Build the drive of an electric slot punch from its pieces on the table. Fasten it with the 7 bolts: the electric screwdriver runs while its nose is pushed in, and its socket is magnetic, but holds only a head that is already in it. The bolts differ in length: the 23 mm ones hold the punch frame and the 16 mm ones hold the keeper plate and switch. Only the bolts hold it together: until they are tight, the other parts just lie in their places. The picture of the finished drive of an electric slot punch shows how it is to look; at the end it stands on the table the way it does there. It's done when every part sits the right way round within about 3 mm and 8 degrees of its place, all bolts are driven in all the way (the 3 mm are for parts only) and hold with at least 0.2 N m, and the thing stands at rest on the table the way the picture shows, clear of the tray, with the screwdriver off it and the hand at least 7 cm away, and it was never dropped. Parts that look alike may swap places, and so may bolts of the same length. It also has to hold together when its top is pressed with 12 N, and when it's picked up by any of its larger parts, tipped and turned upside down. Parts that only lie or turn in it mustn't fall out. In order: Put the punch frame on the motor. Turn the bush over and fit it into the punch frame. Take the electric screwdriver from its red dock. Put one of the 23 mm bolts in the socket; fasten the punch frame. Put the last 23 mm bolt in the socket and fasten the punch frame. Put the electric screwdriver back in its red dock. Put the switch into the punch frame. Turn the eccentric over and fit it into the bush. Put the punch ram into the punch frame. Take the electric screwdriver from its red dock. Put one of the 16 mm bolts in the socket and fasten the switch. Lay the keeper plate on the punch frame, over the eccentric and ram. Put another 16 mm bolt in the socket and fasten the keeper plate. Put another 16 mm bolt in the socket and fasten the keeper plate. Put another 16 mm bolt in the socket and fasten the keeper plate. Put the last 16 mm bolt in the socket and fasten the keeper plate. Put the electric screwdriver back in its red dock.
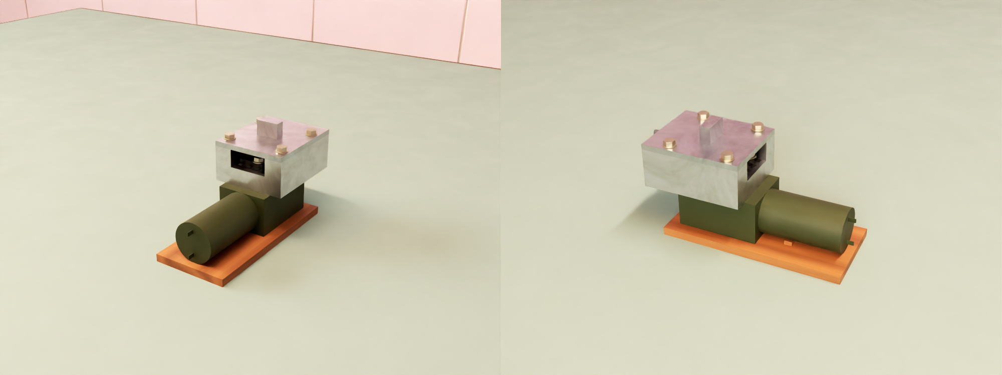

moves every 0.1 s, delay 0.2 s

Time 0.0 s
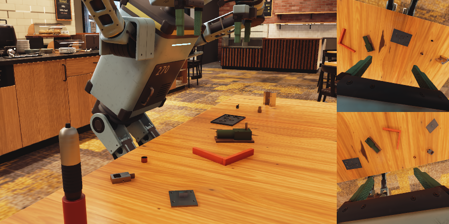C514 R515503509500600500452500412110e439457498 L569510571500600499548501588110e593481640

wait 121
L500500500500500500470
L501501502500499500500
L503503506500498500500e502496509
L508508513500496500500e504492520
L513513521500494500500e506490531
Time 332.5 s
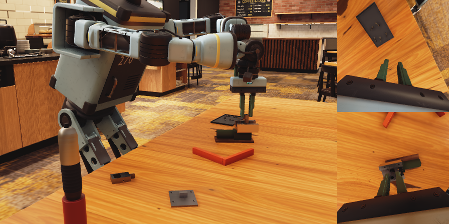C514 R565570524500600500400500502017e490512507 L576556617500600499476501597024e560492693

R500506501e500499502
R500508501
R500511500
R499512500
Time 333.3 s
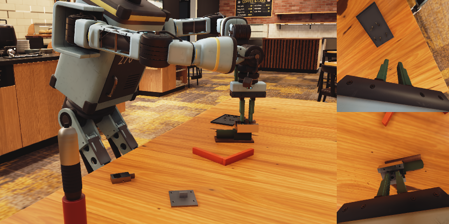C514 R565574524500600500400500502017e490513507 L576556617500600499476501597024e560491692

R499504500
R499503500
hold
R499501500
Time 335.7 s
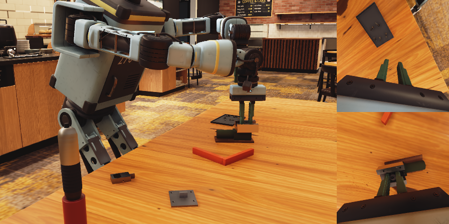C514 R565577524500600499400500502017e489518509 L576556617500600499476501597024e560491692

hold
hold
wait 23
R499504500500500500515
R499504500500500500506
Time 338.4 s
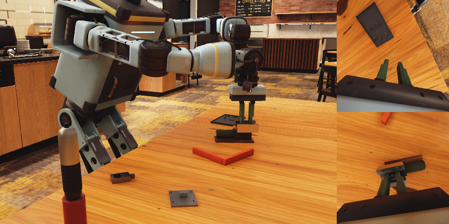C514 R565577524500600499400500503017e489519509 L576556617500600499476501597024e560491692

hold
hold
hold
hold
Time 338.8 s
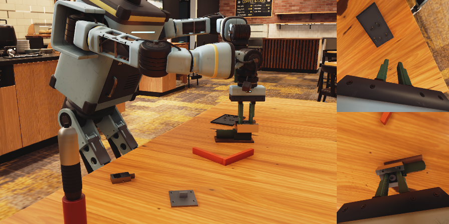C514 R565577524500600499400500503022e489520509 L576556617500600499476501597024e560491692

hold
R501500500
R501498500
R501493500
R500486499
R498480498500499500500
R492480494500496500500
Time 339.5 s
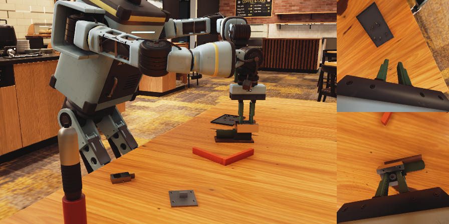C514 R565575524500600499400500503023e489519509 L576556617500600499476501597024e560491692

R482489485500489500500
R471497475500482500523
R465500469500479501500
R462501467500477501500e464499465
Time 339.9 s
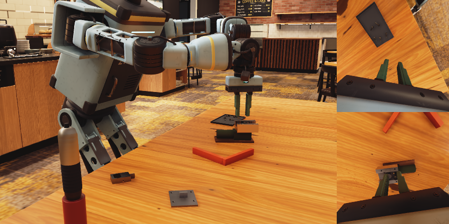C514 R557569518501600499401500486029e482517499 L576556617500600499476501597024e560491693

R462502468500476500500
R462502469500477500500
R461501469500477501500
R460500468500477501500
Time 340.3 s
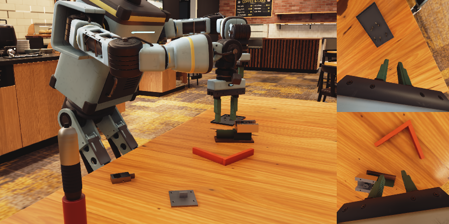C514 R540569504501600499412500453046e465517485 L576556617500600499476501597024e560491693

R460501467501477501500
R461502466500476501500e458493482
R461503467500476500500
R460504468500477500500
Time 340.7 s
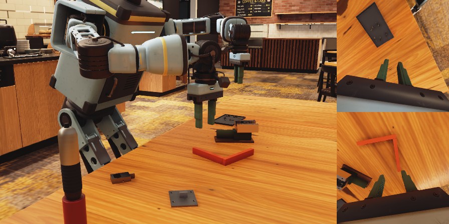C514 R522570489500600499434500424046e446516475 L576556617500600499476501597024e560491693

R459504468500477501500
R460504468500476501500
R461503468500476500500
R461502468500477500500e461488498
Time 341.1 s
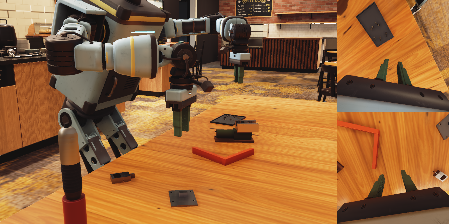C514 R504571475500600499465499406046e427513471 L576556617500600499476501597024e560491693

R460501467500477500500
R460502467500476500500
R460502467500476501500
R463500468500478501500
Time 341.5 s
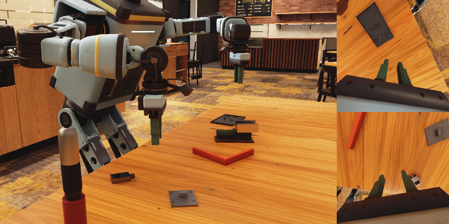C514 R489572463501600500496500400046e414509471 L576556617500600499476501597024e560491692

R467501472500481500500
R474502478500485500500
R484501486500490500500
R492501493500495500500
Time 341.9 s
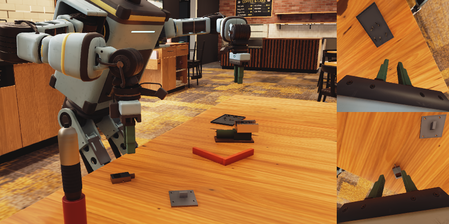C514 R473572450500600500527500404046e401506473 L576556617500600499477501597024e560491692

R497500498
hold
hold
hold
hold
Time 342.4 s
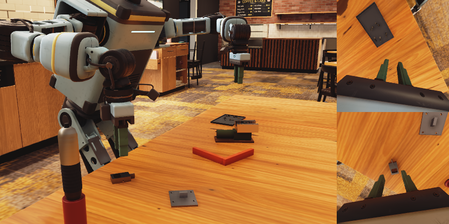C514 R470573447500600500534500406046e398504474 L576556617500600499476501597024e560491692

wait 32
R500501500
R499503499
R499507499
R497513498
R496519498499499500500
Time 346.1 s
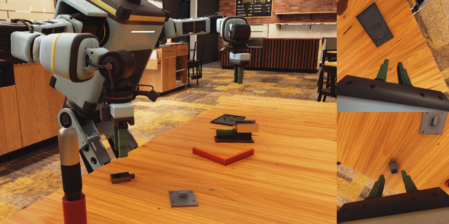C514 R469574447500600500534500406046e398505474 L576556617500600499476501597024e560491692

R495524497
R496526497500500500500
R497522499
R499516500
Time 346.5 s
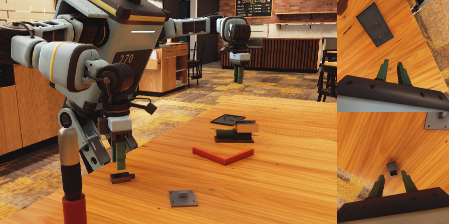C514 R467584446500600500534500406046e399507474 L576556617500600499477501597024e560491692

R499509500
R500504500
hold
hold
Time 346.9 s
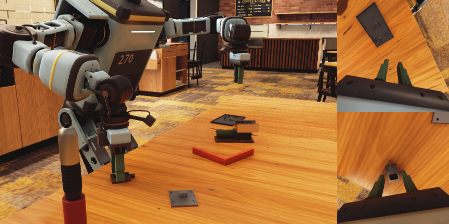C514 R467589446500600500534500406046e400508474 L576556617500600499476501597024e560491692

R500500500500500500460
R500500500500500500460
R500500500500500500464
hold
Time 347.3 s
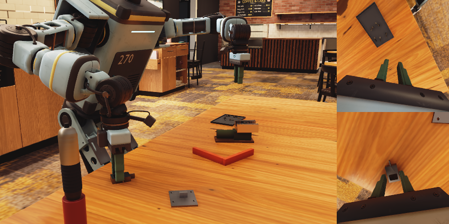C514 R467589446500600500534500406030e400508474 L576556617500600499476501597024e560491692

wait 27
R500497499
R500493499
R501484499
R506477503
